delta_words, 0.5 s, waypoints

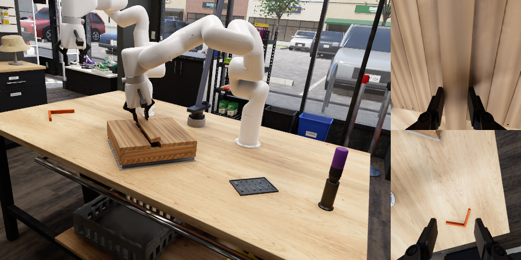R -533 189 1319, 0 100 -1, -78 -1 -63, 57. L -202 384 1180, 15 99 8, -90 17 -40, 37. Camera 522, 3 34 94, 100 -9 0

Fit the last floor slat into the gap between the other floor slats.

R right 0 L right 1 down 7 near 1 tipaway 0 close 37
